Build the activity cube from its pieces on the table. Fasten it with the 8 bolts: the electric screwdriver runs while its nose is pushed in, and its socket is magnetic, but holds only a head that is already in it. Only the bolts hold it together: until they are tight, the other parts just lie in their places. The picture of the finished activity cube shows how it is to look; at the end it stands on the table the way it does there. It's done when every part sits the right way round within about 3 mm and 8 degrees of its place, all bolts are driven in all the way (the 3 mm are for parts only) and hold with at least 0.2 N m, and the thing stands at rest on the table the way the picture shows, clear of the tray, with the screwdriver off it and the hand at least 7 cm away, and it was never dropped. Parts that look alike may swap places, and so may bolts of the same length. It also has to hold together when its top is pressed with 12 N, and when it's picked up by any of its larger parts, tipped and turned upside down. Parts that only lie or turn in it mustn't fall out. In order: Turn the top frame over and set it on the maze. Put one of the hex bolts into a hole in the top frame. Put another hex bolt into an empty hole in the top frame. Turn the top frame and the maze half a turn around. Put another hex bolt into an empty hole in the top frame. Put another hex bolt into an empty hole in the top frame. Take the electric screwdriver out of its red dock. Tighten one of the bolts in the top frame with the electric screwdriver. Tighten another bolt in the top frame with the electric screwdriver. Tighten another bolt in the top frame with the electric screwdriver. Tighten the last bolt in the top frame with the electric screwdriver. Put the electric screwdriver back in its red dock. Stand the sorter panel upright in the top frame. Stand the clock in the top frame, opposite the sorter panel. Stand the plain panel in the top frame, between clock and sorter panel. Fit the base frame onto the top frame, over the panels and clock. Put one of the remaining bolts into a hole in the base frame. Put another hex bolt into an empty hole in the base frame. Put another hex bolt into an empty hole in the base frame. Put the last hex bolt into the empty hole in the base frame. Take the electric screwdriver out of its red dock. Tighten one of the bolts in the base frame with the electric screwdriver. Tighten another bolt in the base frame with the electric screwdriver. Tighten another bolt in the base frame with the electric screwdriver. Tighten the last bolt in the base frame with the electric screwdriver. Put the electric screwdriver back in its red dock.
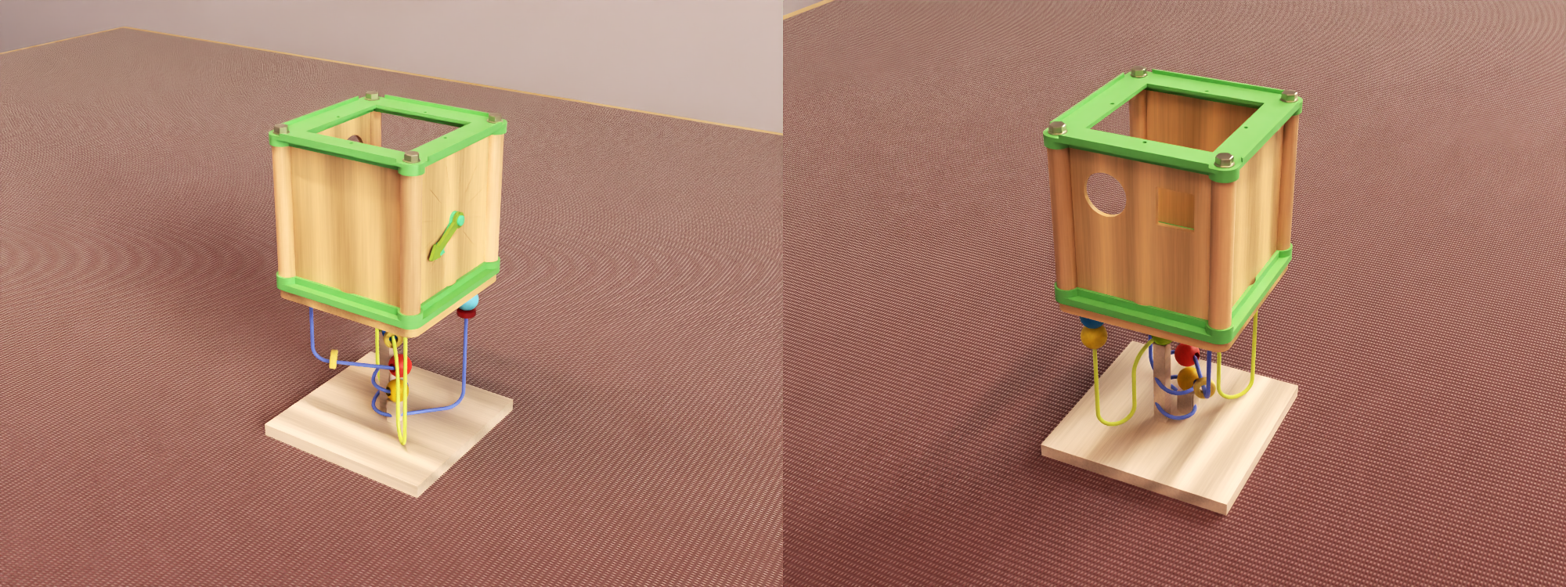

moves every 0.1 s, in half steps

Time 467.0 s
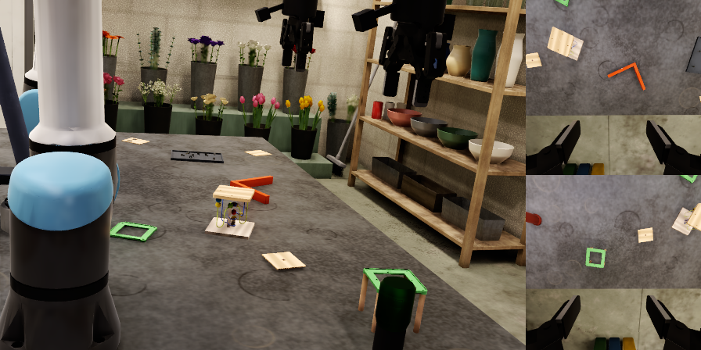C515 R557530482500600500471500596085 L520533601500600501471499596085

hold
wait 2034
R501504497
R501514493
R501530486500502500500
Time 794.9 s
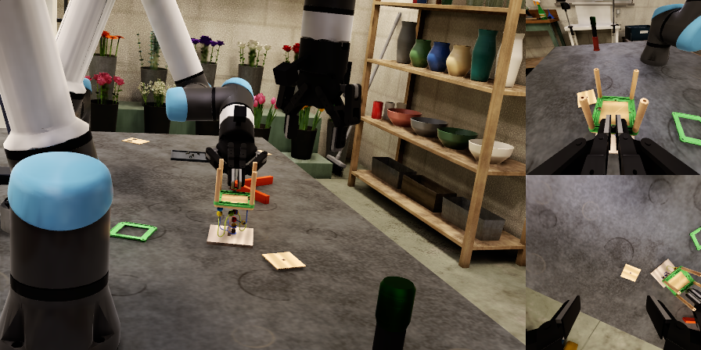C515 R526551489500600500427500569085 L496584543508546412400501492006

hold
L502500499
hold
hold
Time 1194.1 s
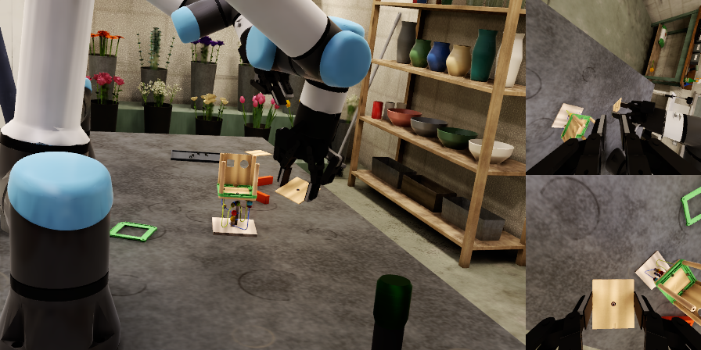C515 R525579524484598515426478563055 L517545570543570443543428445020

R506466533511560528500 L518516474496502493500
R505466531510560531500 L512510484498500496503
R504468532507558535500 L505504493499500498503
R504470532506556536500 L502502499500500500496
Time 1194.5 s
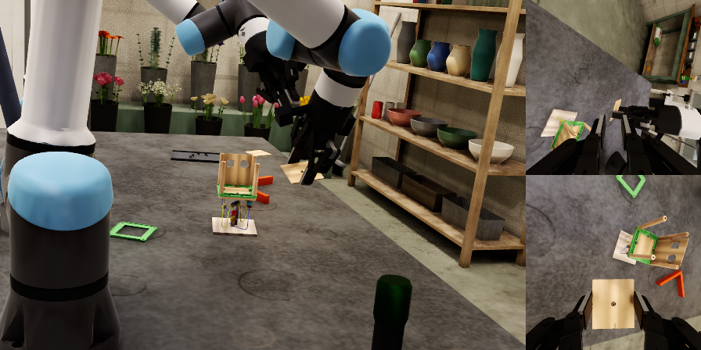C515 R526571531473591531467461586055 L519548566545568441540426446023

R505470534504554537500
R505470534503552539500
R505470534502552542500
R507468535499550544500
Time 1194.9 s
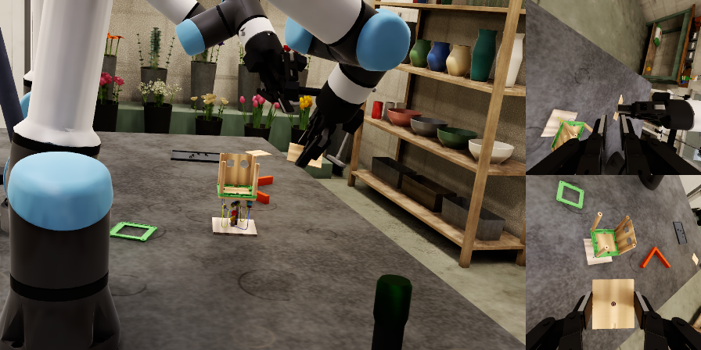C515 R527565539464581545516457589055 L520548566545568441540426446018

R507468535498548547500
R507470535499546548500
R507470535497544549500
R507470535495540550500
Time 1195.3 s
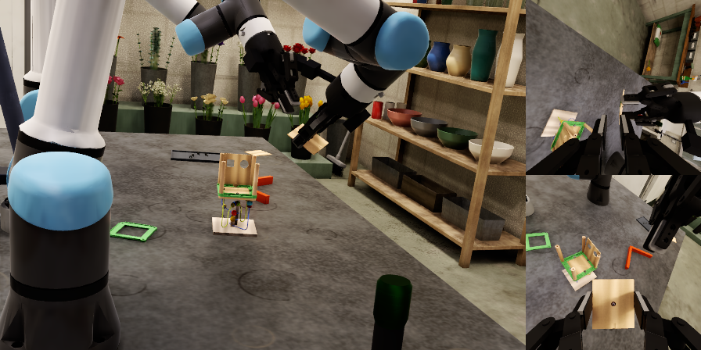C515 R528558546455568558558473577055 L520547566545568441540426446018

R506472533494536548500
R504478528495530541500
R504484520496520530500
R503490514499512519500
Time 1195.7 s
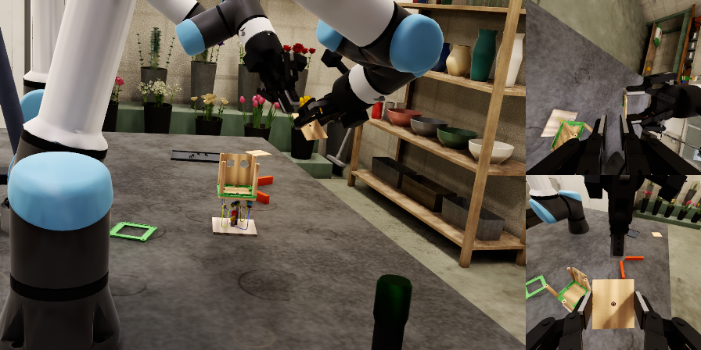C515 R530553552450557566578497562055 L520547566545568441540426446018

R501496506500506509500
hold
hold
hold
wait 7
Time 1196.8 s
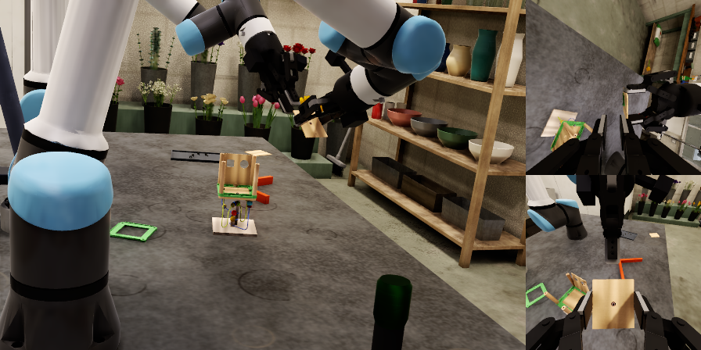C515 R530552553450555567580500560055 L520547566545568441540426446018

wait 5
L503498496498500501500
L505498493497500499500
L509496488495498498500
L514494483495498498503
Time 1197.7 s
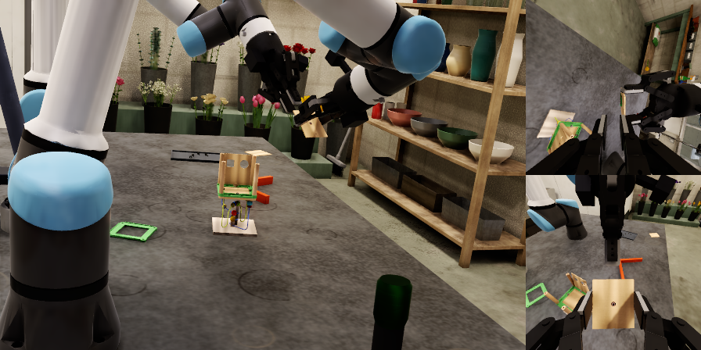C515 R530552553450555567580500560055 L521547565545566440540425448018

L516496480495498498503
L515502481495498498494
L515508481
L515512481
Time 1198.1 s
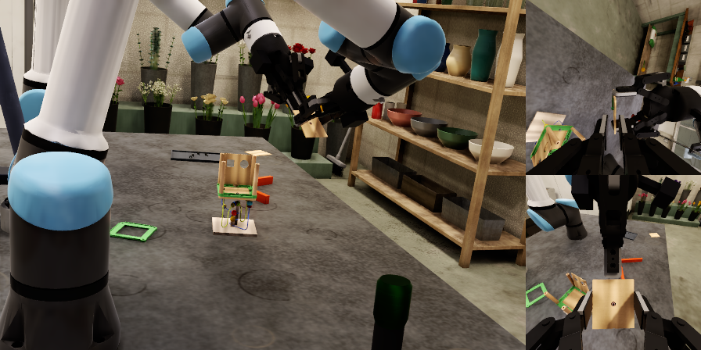C515 R530552553450555567580500560055 L524547561546564439541423451015

L514514483
L510514485499500498497
L508510489
L506508494
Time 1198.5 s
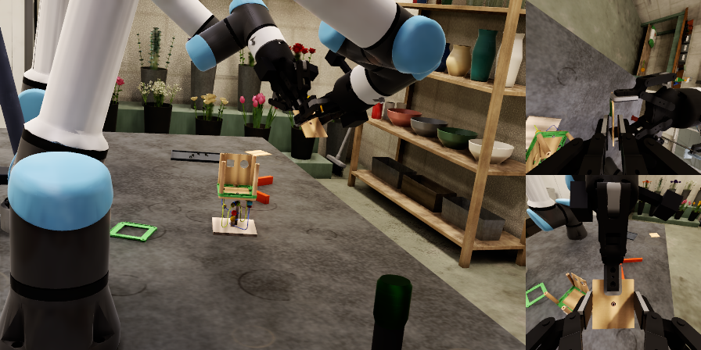C515 R530552553450555567580500560055 L527550557547563439540423451012

hold
hold
hold
L500500500500500500488
hold
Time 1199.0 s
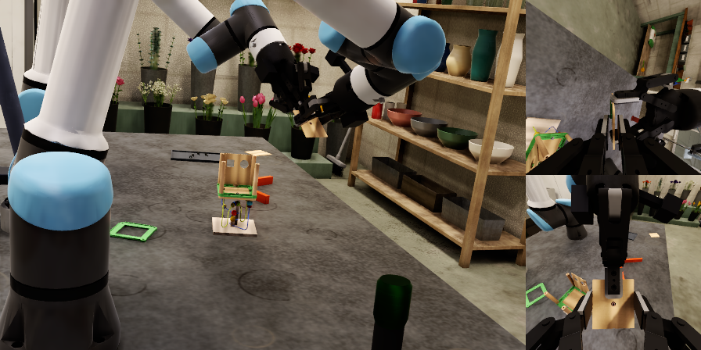C515 R530552553450555567580500560055 L527550557547563439540423451012

hold
hold
hold
hold
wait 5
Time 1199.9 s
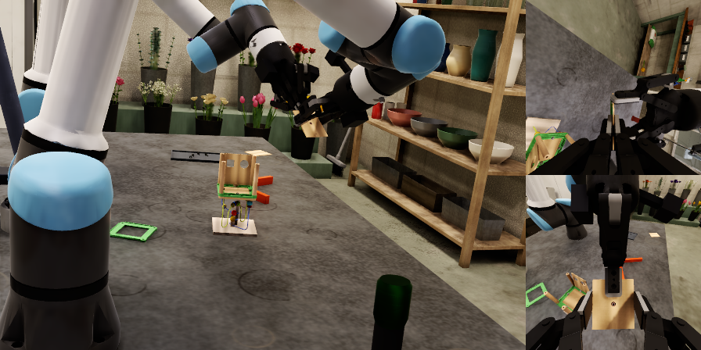C515 R530552553450555567580500560055 L527550557547564439540423451001

R500500500500500500514
hold
hold
hold
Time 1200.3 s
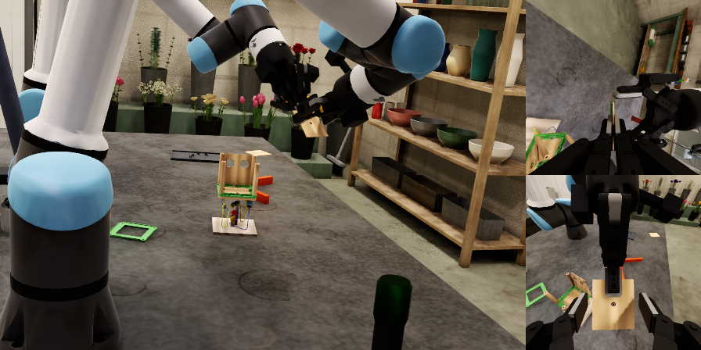C515 R530552553450555567580500560069 L527550557547563439540423451001

hold
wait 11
R501496497
R506492490
R514486479 L496496502499500503500
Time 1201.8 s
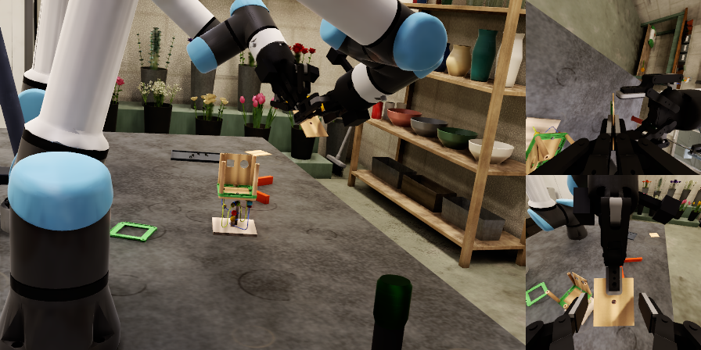C515 R530551552450555567580500560069 L527550557547563438540423451001

R520480466497500499500 L493492504498496505500
R520476448490500494500 L488490504498490513500
R512480430481500485500 L483488502494482523500
R502488415472498478500 L480490497493472533500
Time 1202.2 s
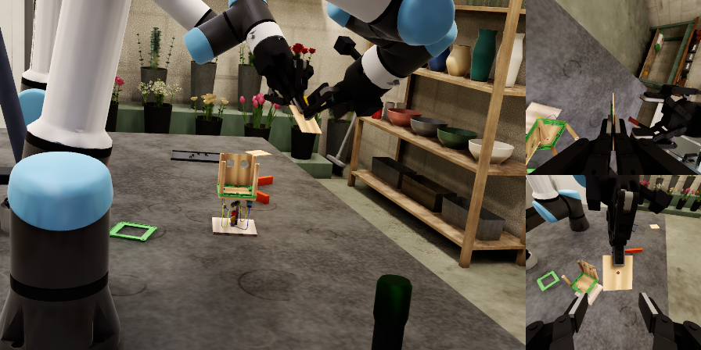C515 R534547539455564562580500559069 L524548558545567441555427459001

R490494401462498473500 L477494492493464542500
R484500395456500469500 L476498486493458547500
R482504391454500466500 L477498483494456548500
R483508389451500465500 L479500482493452547500
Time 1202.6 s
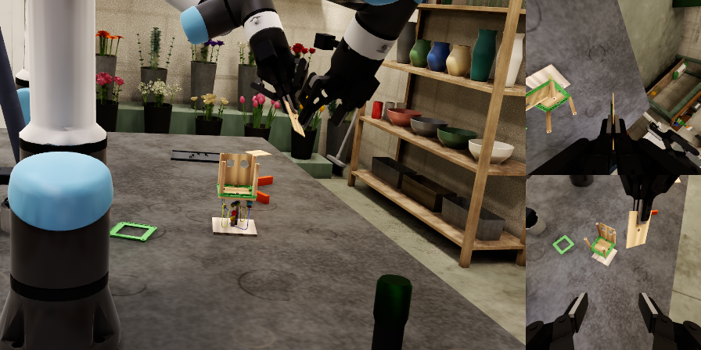C515 R530547516472588538580500560069 L519548554537578450585450485001

R483512389452500467500 L478502485495452546500
R483514393454498466500 L476502486497448545500
R484514404458498468500 L478500485498448542500
R489512424464500476500 L478502485499446539500
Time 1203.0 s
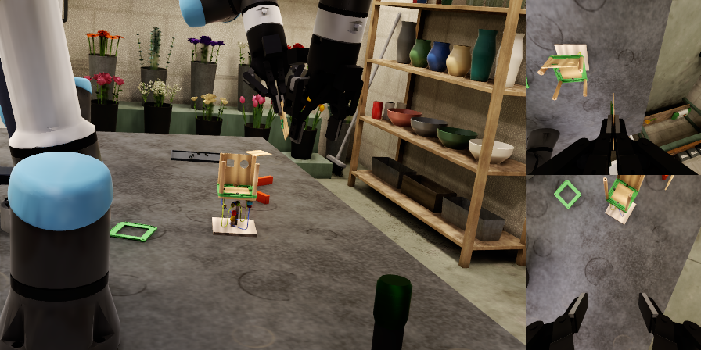C515 R527550494493599509580500560069 L514548551527588461595480522001

R492508447474500482500 L476504486500446538500
R495504469483500489500 L475504484504444537500
L475504484506442536500
R499502498 L478504485507442535500
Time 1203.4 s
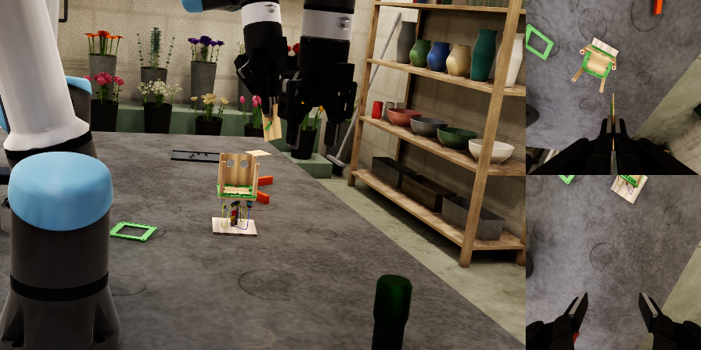C515 R526551489499600500580501560069 L509549548517595473580503561001

L480504484506440533500
L480504484509440529500
L478504485511440528500
L478504485512440526500
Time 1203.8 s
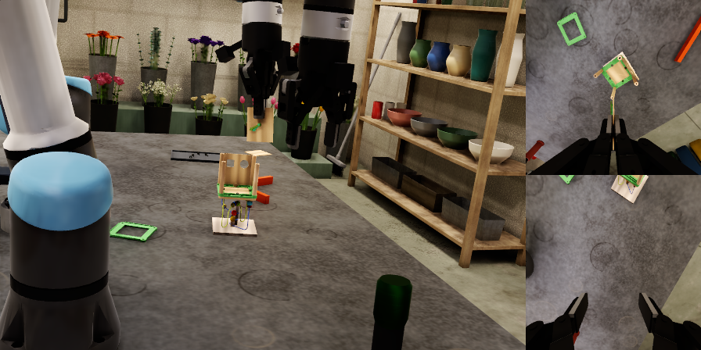C515 R526551489499600499580501560069 L504550544506599485543511590001

L478506485512440523500
L479508486516442521500
L481512485517446518500
L484520488512454514500
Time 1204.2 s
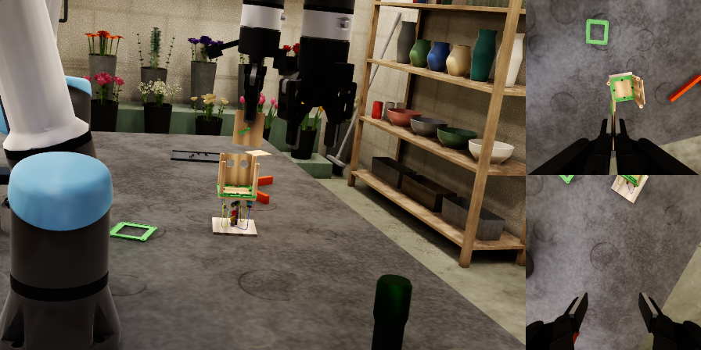C515 R526551489499600499580501560069 L499552541496600497501503600001

L489528492509468509500
L494528497506482506500
L495524498504492503500
L497516499
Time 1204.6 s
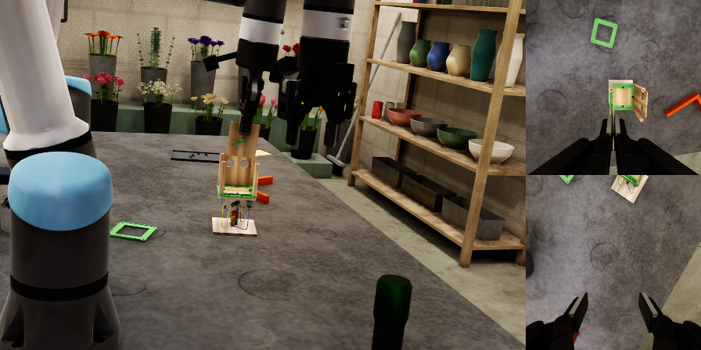C515 R526551489499600499580501560069 L498558541493600501489498599001

hold
hold
hold
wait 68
L500502496498500501500
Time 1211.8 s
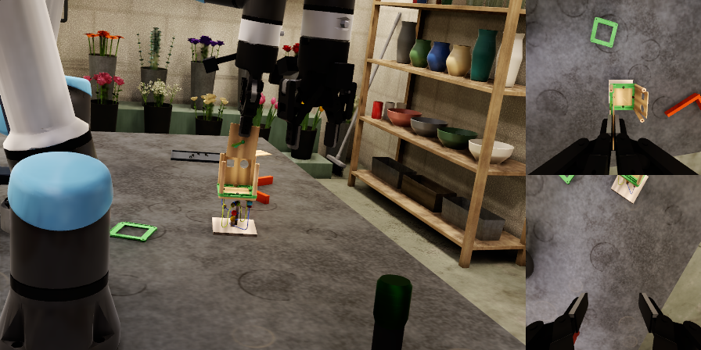C515 R526551489499600499580501560069 L498558541493600501489499599001

L501504493
L502508495498500501500
L501510497
L502508499
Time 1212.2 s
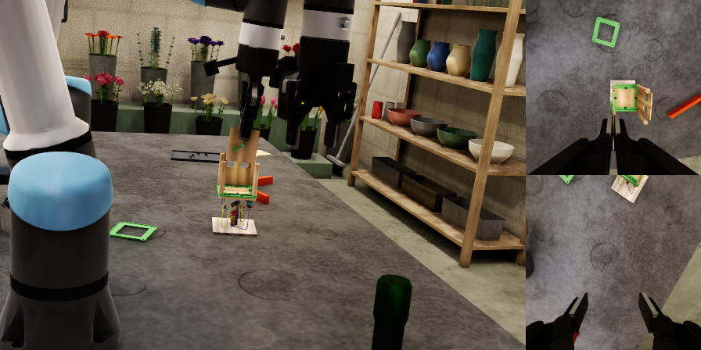C515 R526551489499600499580501560069 L498560540492600499489500599001

L503504501
L503502501499500498500
L499502498499500494500
L496506497501500490500
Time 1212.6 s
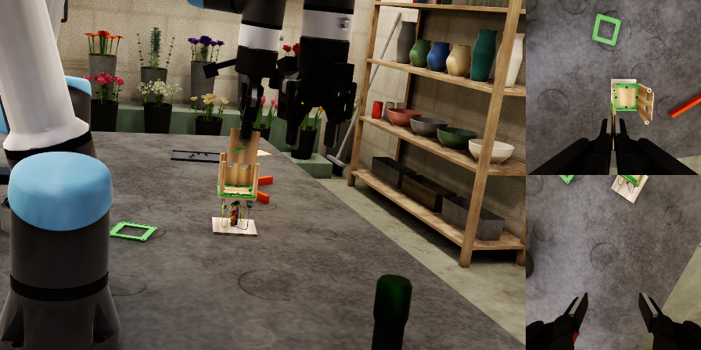C515 R526551489499600499580501560069 L498560539495600499489500599001

L496508500501500490500
L498508501501500493500
L497508499
L499512498
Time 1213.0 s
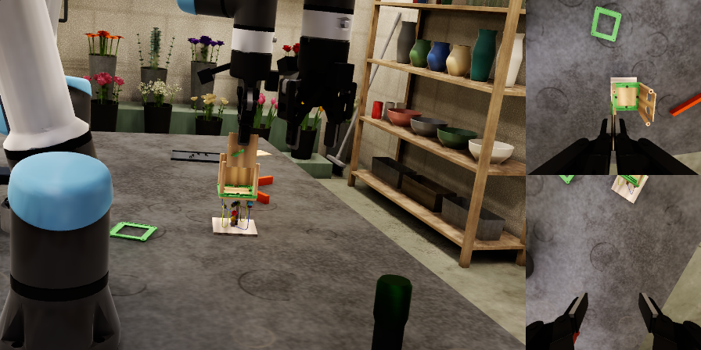C515 R526551489499600499580501560069 L498562539499600500489500599001

L500512500
L500512500
L499510498
L499512498
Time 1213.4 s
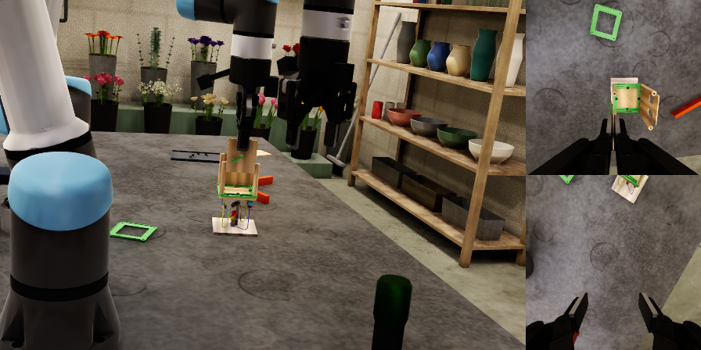C515 R526551489499600499580501560069 L498565539499600500489500599001

L500510500
L500510500
L500510500
L500512500
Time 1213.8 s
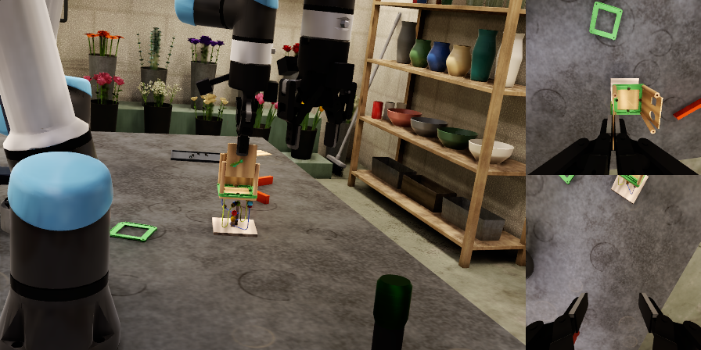C515 R526551489499600499580501560069 L498567539499600500489500599001

L500512500
L500512500
L500512500
L500510500
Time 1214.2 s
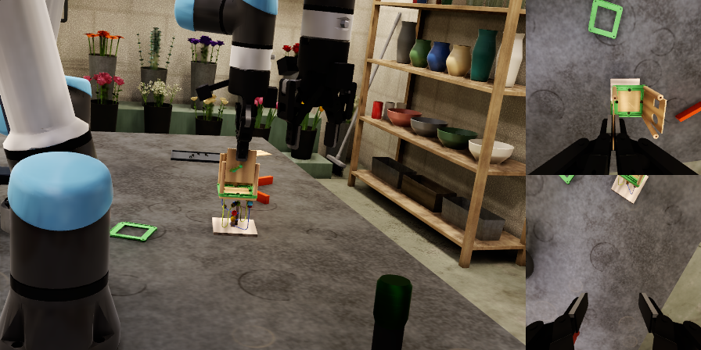C515 R526551489499600499580501560069 L498570539499600500489500599001

L500510500
L500512500
L500512500
L500512500
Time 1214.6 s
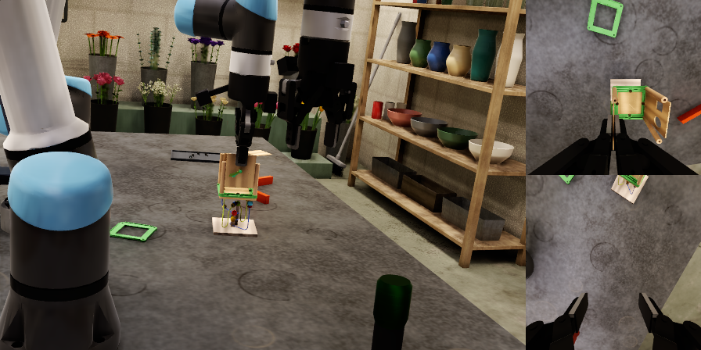C515 R526551489499600499580501560069 L498572539499600500489500599001

L500510500
L500512500
L500510500
L500508500
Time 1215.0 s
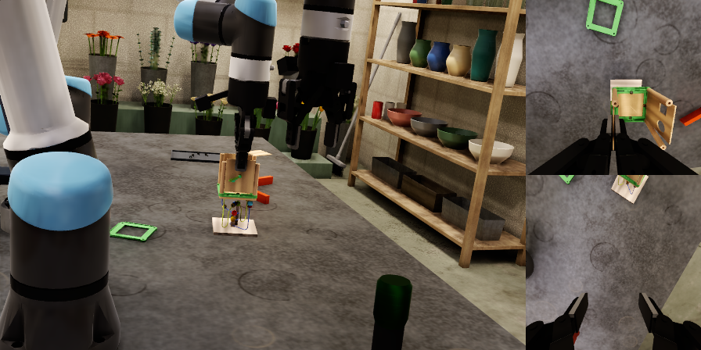C515 R526551489499600499580501560069 L498575539499600500489500599001

hold
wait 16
L501502502500498500500
L501504502
L501506502
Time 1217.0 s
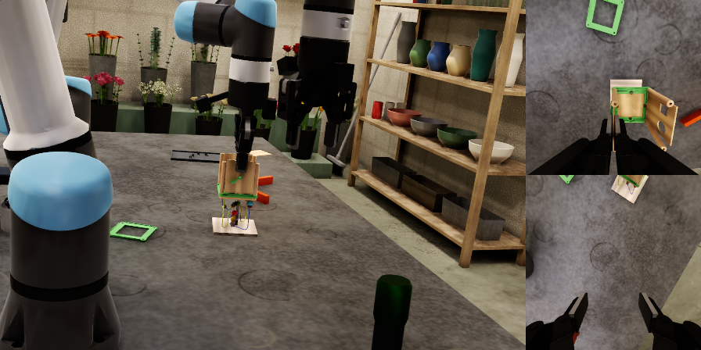C515 R526551489499600499580501560069 L498575539499600500488500599001

hold
L501502502
L499502503
L497502504
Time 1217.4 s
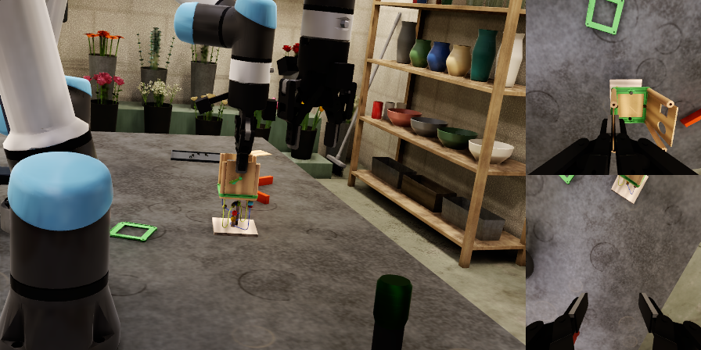C515 R526551489499600499580501560069 L498575540500600499488500599001

L497502504
L500502504
L499502503
hold
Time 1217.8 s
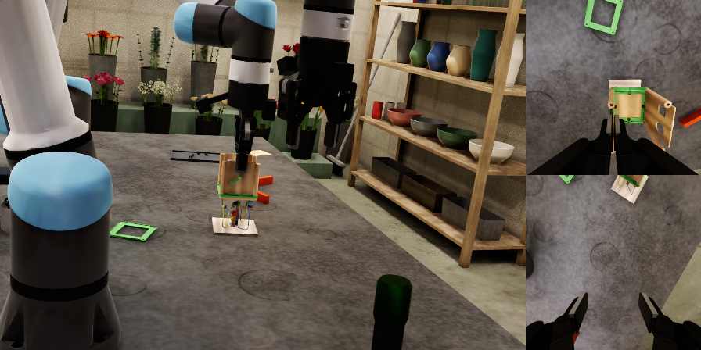C515 R526551489499600499580501560069 L498576540499600499488501599001

L500502500500500500500
L501502497
L500502496
L500504496
